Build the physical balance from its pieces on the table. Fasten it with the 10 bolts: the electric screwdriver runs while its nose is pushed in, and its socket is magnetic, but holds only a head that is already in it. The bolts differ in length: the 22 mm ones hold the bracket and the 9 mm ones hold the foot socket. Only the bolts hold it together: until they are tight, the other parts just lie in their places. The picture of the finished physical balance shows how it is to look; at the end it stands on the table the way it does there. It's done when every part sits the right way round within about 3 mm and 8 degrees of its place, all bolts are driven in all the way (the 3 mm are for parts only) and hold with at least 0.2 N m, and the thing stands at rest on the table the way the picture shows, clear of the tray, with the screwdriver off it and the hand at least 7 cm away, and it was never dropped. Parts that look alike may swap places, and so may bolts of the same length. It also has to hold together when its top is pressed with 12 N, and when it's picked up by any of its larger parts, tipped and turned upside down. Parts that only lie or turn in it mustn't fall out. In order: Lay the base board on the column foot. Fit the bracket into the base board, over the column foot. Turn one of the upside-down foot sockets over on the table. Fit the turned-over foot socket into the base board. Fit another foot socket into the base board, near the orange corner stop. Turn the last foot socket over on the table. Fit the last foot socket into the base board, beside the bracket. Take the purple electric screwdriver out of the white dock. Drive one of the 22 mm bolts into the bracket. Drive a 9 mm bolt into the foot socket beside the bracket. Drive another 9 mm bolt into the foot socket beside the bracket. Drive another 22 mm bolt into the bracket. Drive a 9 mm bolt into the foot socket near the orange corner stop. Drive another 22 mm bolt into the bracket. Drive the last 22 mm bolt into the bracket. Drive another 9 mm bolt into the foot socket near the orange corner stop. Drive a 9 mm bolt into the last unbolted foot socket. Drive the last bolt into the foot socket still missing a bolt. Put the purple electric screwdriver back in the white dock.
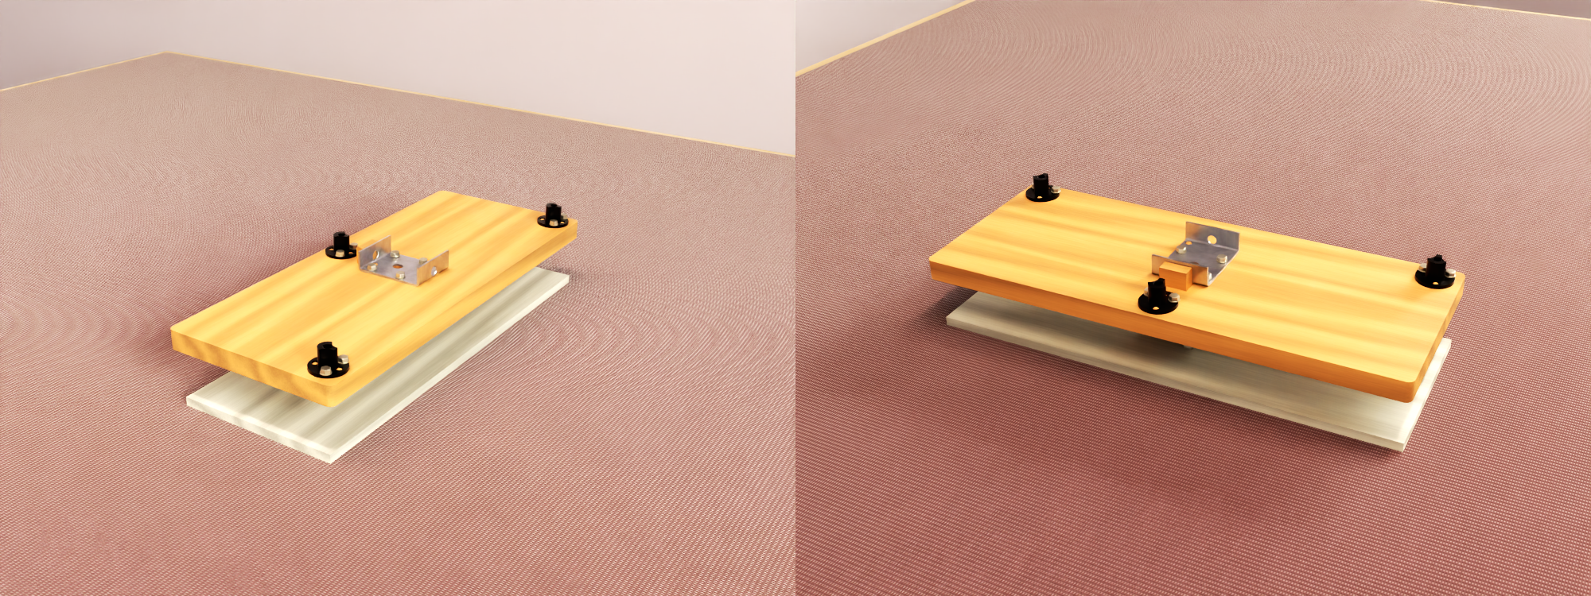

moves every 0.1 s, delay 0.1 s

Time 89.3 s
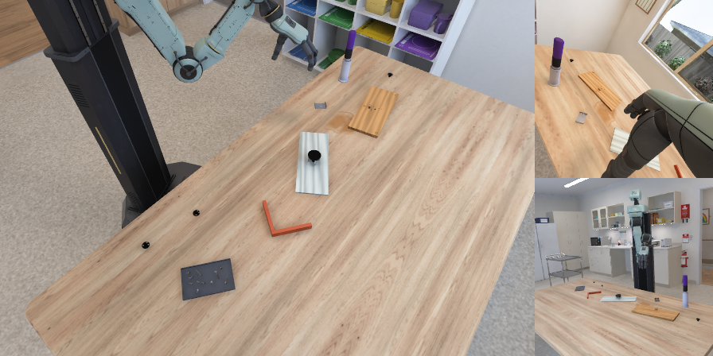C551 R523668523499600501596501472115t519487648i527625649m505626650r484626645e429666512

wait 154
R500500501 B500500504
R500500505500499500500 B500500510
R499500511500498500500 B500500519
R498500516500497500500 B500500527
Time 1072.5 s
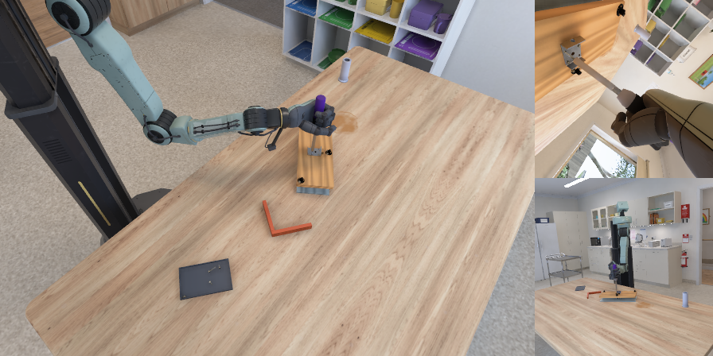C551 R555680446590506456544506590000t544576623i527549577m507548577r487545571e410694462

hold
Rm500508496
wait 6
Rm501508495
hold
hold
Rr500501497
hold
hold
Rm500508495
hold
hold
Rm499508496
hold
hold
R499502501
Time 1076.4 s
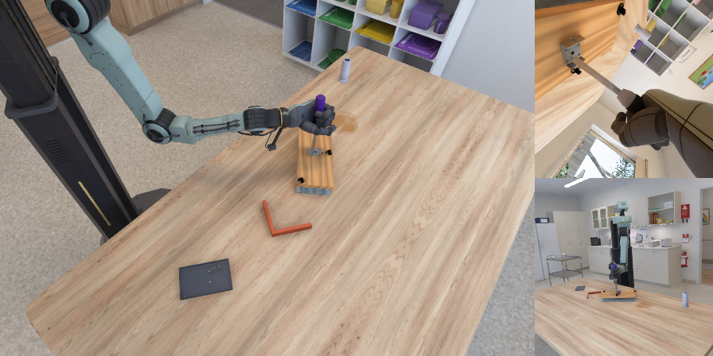C551 R555680446590505456544505590000t544576623i527549577m507548577r486545571e410695462

hold
Rr501502497
Rm501508496
hold
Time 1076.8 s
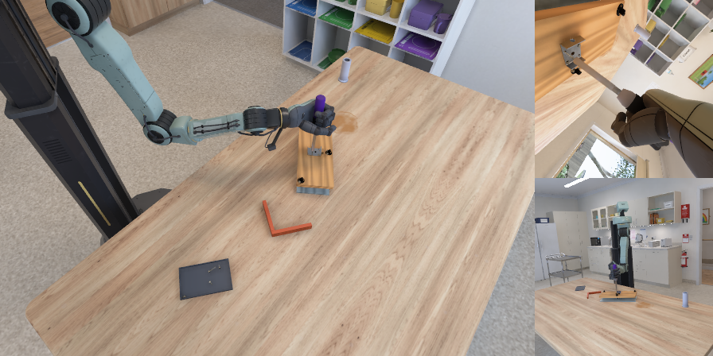C551 R555680446590505456544505590000t544576623i527549577m507548577r487545571e410694462

hold
hold
Rr499502498
hold
Rm499508495
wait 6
Rr500501497
hold
hold
hold
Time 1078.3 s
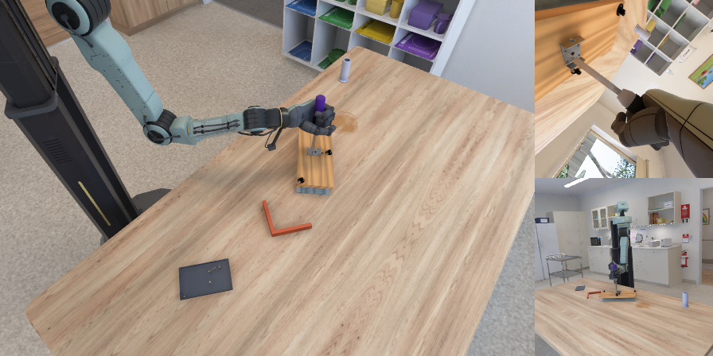C551 R555680446590505456544505590000t544576623i527549577m507548577r487545571e410694462

hold
hold
hold
hold
Rr500502498
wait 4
Rm501508496
hold
hold
hold
Rm500508495
hold
hold
hold
Rm499508495
hold
hold
hold
R500501501
R500498501e499495500
R500495500
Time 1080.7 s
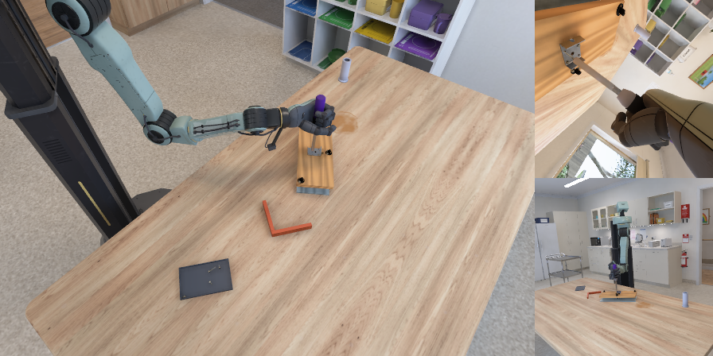C551 R555680447590505456544506590000t544576623i527549577m507548577r487545571e410694462

hold
R499498500
hold
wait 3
Rr500501497
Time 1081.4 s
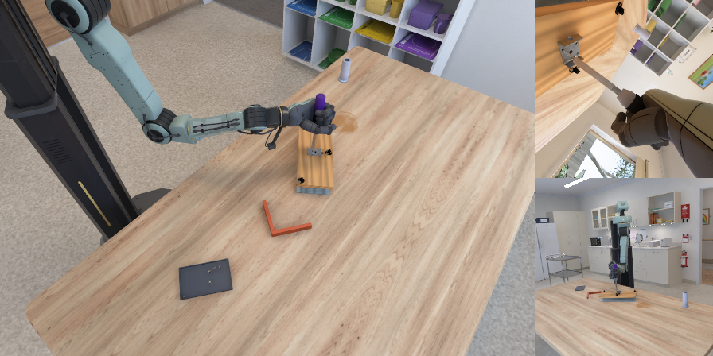C551 R555679447590505456544506590000t544576623i527549577m507548577r487545571e410693462

Rm501508496
hold
hold
hold
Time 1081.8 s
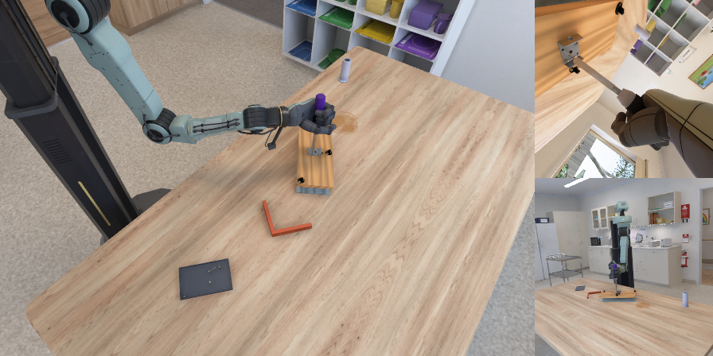C551 R555679447590505456544506590000t544576623i527549577m508548577r487545571e410693462

Rr500502497
Rm499508495
hold
hold
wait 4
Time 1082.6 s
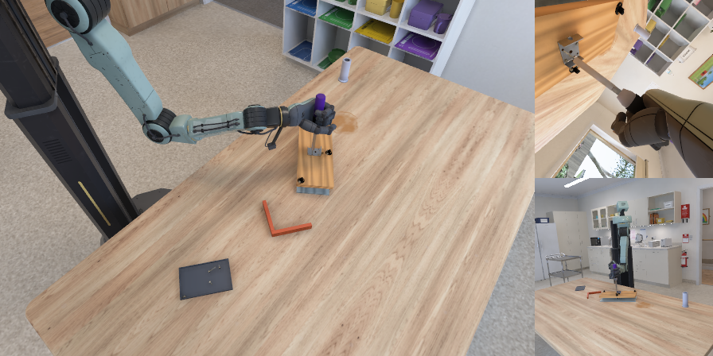C551 R555679447590505456544506590000t544576623i527549577m507548577r487545571e410693462

Rr499502498
hold
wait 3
Rr500502497
hold
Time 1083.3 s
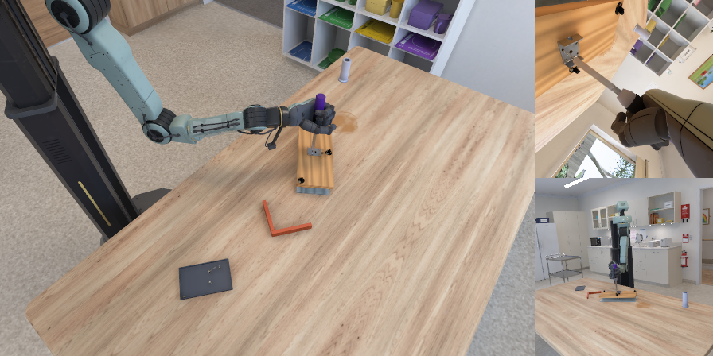C551 R555679447590505456544506590000t544576623i527549577m507548577r486545571e410693462

hold
hold
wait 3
Rr501502497
Rm501508496
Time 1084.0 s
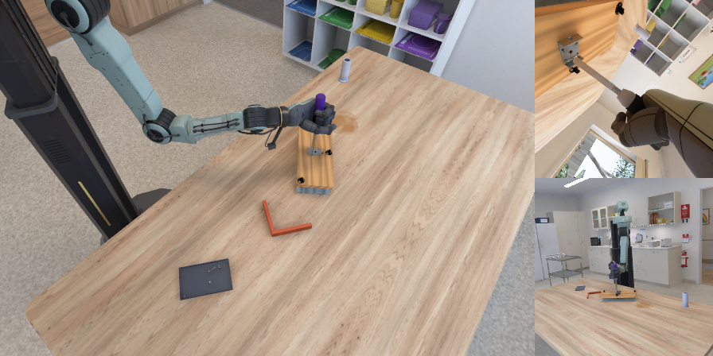C551 R555679447590505456544506590000t544576623i527549577m507548577r487545571e410693462

hold
hold
hold
hold
Ri500508493m499508495r499501497
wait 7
Rr500502498
Ri501507493
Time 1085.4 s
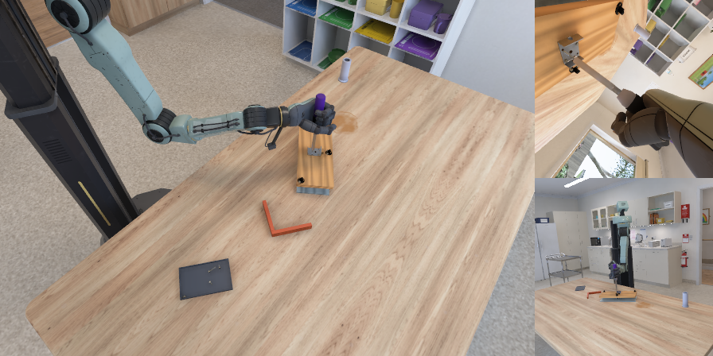C551 R555679447590505456544506590000t544576623i527549577m507548577r486545571e410693462

hold
hold
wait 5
Ri501507493r500501497
hold
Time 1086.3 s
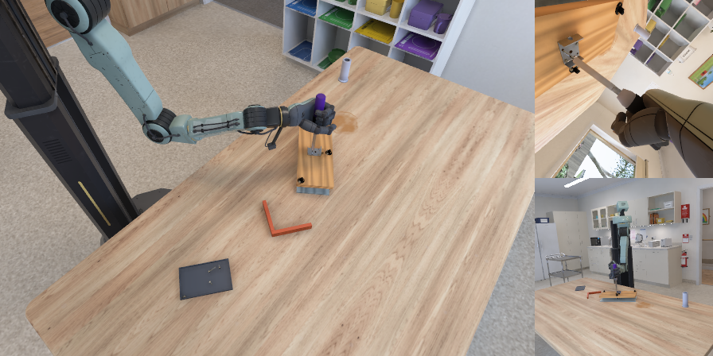C551 R555679447590505456544506590000t544576623i527549577m507548577r487545571e410693462

hold
hold
hold
Rm501508495
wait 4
Rm499508496
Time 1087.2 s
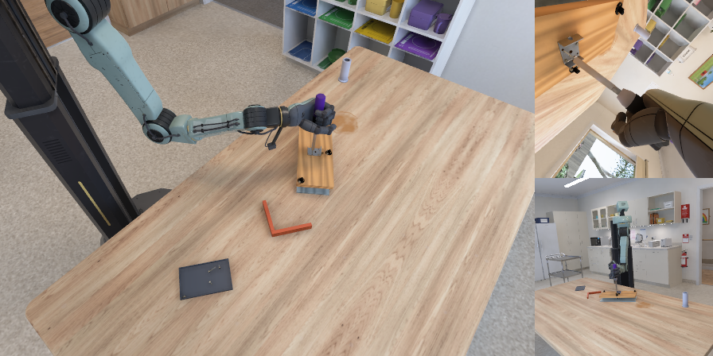C551 R555679447590505456544506590000t544576623i527549577m508548577r487545571e410693462

hold
hold
hold
hold
Rm500508495r500502498
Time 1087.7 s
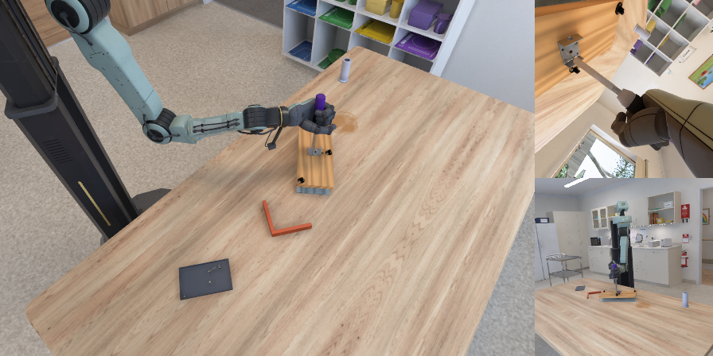C551 R555679447590505456544506590000t544576623i527549577m507548577r487545571e410693462

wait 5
Rr500502497
hold
hold
hold
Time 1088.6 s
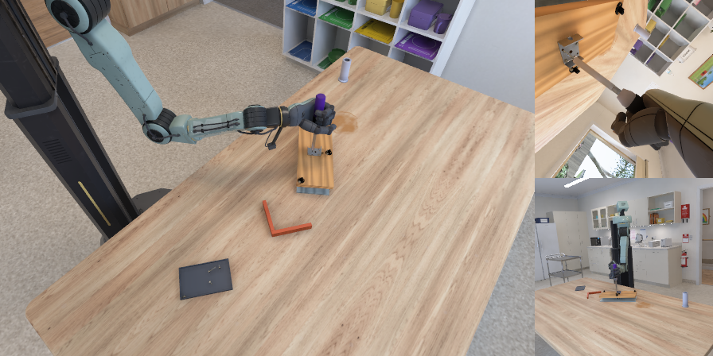C551 R555679447590505456544506590000t544576623i527549577m507548577r487545571e410693462

hold
hold
hold
hold
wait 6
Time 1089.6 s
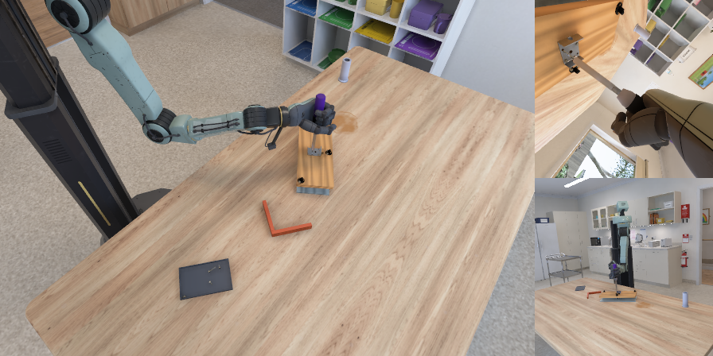C551 R555679447590505456544506590000t544576623i527549577m507548577r487545571e410693462

hold
hold
hold
hold
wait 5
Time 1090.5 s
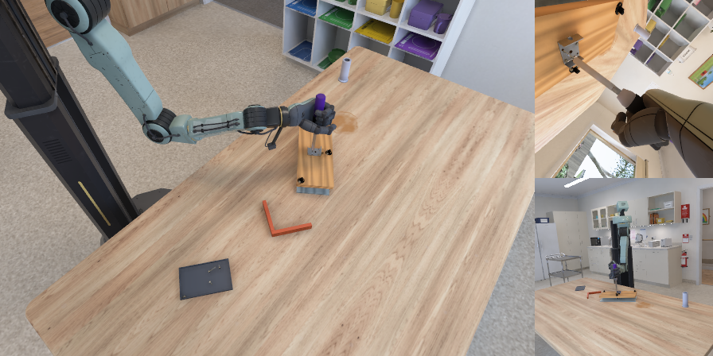C551 R555679447590505456544506590000t544576623i527549577m507548577r487545571e410693462

hold
hold
hold
Rr499502497
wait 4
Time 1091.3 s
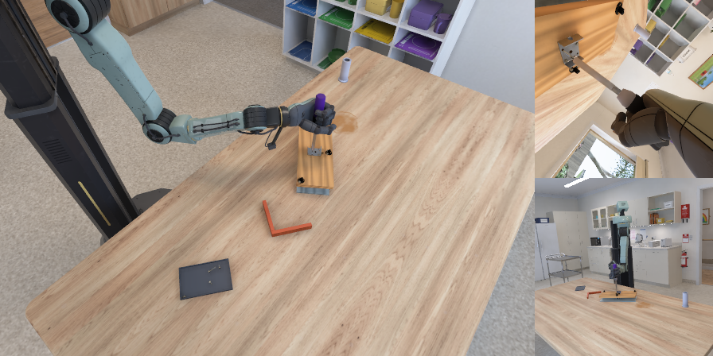C551 R555679447590505456544506590000t544576623i527549577m507548577r486545571e410693462

hold
hold
hold
Rr500501497
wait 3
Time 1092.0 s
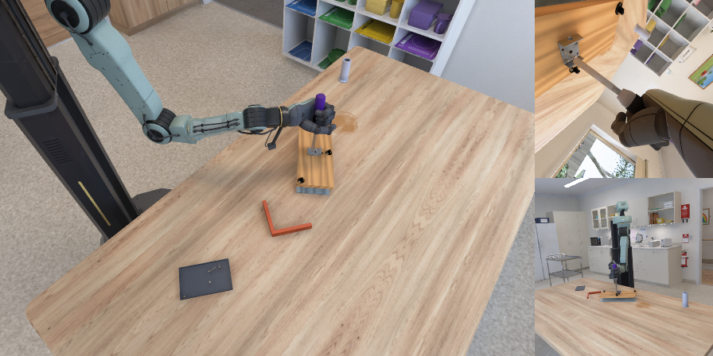C551 R555679447590505456544506590000t544576623i527549577m507548577r486545571e410693462

hold
Rr501502497
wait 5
Rr499502498
hold
hold
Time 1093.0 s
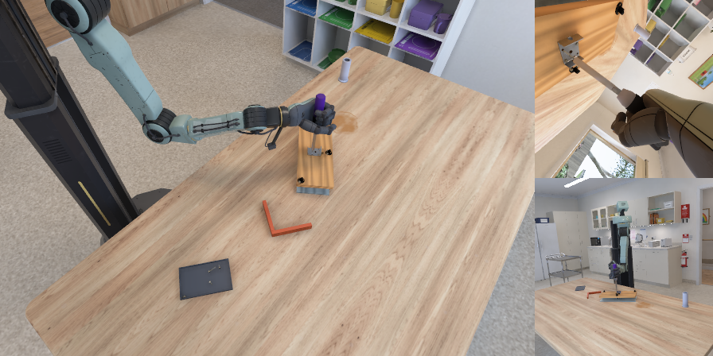C551 R555679447590505456544506590000t544576623i527549577m507548577r487545571e410693462

R501499501
hold
hold
hold
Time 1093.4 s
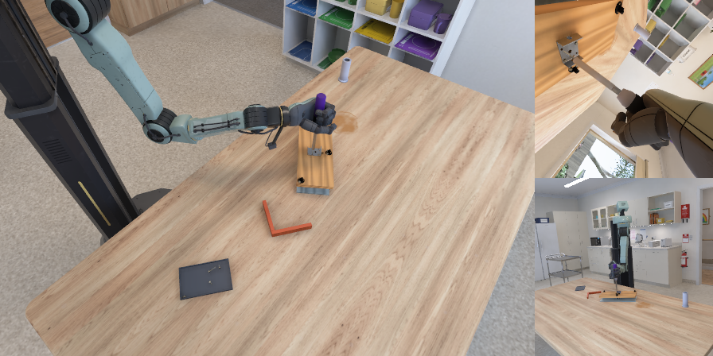C551 R556679447590505456544506590000t544576623i527549577m507548577r486545571e410693462

hold
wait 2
R499500500
hold
Rr500501497
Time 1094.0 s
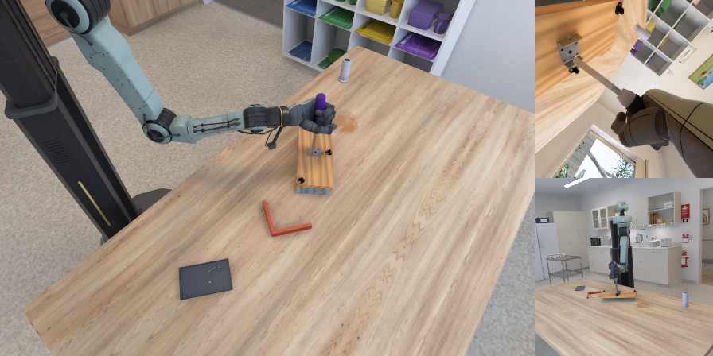C551 R555679447590505456544506590000t544576623i527549577m507548577r486545571e410693462

hold
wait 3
R500501500r500502497
R500504500
R500505500e500504500
